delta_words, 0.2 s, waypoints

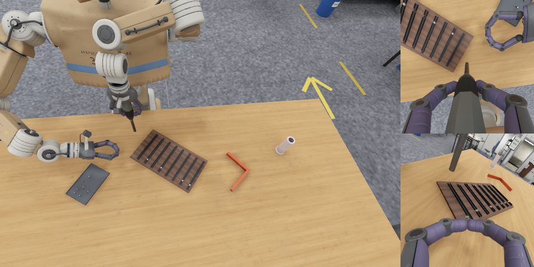R -243 804 357, 89 39 25, 40 -39 -83, 0, tips 0 -7 129, 0 6 130. L -188 643 435, 0 100 3, -100 0 -5, 23, tips 0 19 145, 0 -21 146. Base. Camera 1637, 11 86 49, 99 -12 0

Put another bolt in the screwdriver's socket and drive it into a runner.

R right 17 away 22 tipaway 16 cw 5 tipright 8t500503498i500495497 L up 1 close 15t500477489i500534484 B500500500
